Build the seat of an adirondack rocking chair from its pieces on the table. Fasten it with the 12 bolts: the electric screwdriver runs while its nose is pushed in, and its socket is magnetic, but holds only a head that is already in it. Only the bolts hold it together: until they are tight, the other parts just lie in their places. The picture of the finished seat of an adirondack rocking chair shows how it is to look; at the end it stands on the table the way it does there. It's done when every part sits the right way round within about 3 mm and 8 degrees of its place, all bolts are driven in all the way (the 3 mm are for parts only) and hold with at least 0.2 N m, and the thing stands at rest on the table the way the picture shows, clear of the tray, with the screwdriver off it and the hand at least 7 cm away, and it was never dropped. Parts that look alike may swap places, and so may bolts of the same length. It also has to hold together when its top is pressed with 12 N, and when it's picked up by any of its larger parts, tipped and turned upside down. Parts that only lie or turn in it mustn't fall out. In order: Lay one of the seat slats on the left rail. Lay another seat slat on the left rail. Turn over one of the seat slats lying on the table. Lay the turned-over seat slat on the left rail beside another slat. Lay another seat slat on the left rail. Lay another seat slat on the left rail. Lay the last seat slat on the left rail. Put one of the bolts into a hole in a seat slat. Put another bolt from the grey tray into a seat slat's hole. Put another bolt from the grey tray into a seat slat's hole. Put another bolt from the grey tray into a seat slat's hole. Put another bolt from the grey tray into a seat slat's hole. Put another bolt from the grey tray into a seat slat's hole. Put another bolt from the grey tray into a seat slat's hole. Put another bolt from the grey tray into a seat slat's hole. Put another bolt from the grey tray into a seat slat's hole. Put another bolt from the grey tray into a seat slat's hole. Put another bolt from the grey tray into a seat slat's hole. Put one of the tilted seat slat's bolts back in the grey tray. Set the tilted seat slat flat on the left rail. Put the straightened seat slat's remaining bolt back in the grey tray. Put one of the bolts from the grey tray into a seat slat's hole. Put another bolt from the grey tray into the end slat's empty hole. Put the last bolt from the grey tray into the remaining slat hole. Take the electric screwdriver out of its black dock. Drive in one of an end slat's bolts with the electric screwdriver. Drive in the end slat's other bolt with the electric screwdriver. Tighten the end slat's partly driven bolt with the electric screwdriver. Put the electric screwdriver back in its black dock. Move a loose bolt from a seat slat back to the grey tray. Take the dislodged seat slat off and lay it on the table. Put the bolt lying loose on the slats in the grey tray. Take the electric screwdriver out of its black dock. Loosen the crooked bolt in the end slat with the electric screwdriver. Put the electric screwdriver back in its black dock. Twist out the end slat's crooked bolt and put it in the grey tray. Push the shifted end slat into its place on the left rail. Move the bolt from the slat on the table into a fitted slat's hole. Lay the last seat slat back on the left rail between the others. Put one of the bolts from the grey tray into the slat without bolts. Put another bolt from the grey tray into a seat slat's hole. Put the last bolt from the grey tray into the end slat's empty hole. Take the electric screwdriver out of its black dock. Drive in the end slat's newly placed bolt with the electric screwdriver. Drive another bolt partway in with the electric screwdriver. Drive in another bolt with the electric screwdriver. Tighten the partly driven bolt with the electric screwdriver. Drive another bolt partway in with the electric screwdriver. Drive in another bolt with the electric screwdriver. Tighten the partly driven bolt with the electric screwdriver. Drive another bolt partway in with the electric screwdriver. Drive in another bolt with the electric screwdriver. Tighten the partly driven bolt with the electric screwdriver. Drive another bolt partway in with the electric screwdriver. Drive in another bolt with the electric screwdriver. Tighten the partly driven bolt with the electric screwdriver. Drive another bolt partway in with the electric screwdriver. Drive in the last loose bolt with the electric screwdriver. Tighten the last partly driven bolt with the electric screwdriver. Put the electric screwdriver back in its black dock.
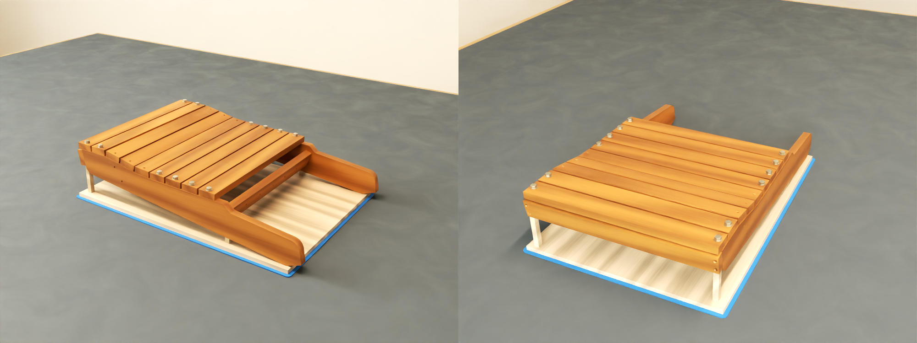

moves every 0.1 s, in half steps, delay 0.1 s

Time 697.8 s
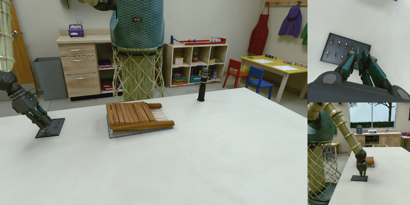C526 R379615434543590508522498403012e344461493

R502498502
hold
hold
hold
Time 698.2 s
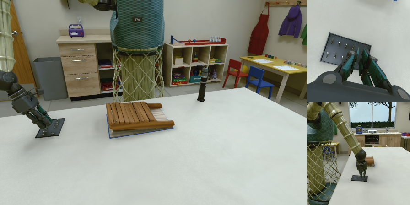C526 R379615434543590508522498403012e343461493

hold
hold
hold
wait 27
R500500500500502498500
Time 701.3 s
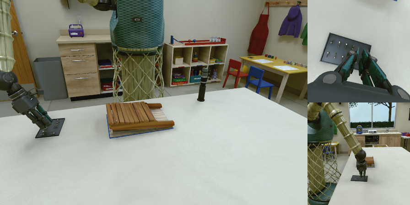C526 R379615434543590508522498402012e343461493

R498504498503502488500
R496506498506502476500
R490508497506500470500
R490508499506500468500
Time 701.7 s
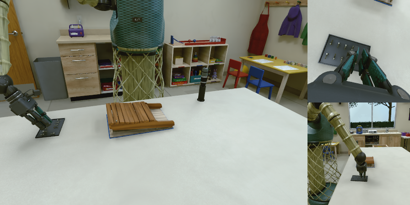C526 R378616433553584510521498402012e339467496

R492508498506500468500
R494506498506500468500
R492506498506500470500
R492508500505500476500
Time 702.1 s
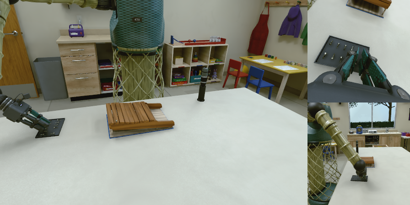C526 R376617433571569514521498402012e332482500

R496508500503500486500
R502506500
R504504500
R502504502
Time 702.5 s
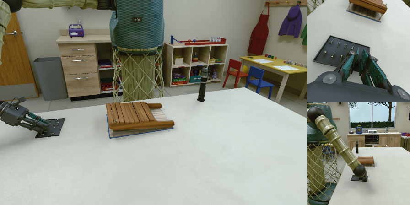C526 R375619433577562516521498402012e331490501

hold
hold
R500502500500500500488
hold
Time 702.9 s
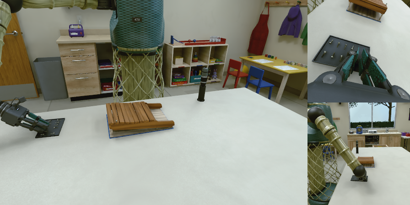C526 R375620433577561515521498402012e331491501

hold
hold
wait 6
R502500502
R502486502
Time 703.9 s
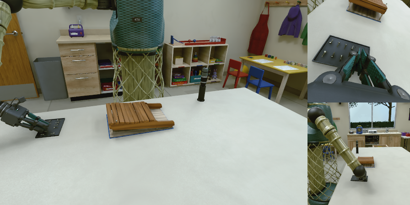C526 R375620433577561515521498402006e331491501

R504468502
R514448497504502506500e500448498
R532438496513506511500
R556442491527512522500
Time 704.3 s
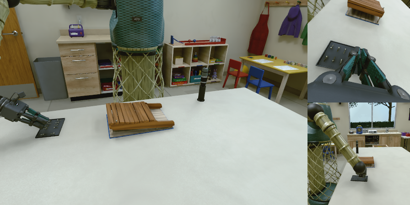C526 R377612432576563516519501402006e330485501

R573462487538518532500
R585472483543522539500e614420429
R587482485543524543500
R587484485541526546500
